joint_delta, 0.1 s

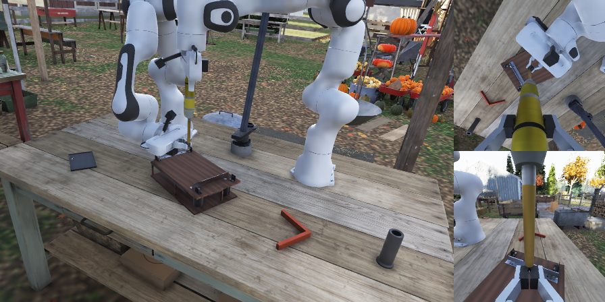R joints -2 18 22 144 106 78 16, 436 -29 190, 0 100 0, 100 0 0, 2. L joints 41 -5 4 114 1 71 -4, 436 -20 402, 0 0 -100, -75 -66 0, 34. Camera 1263 511 648, -82 -38 -43, -45 89 8

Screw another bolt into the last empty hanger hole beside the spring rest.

R500502500499499502499498 L500501500503498497501466
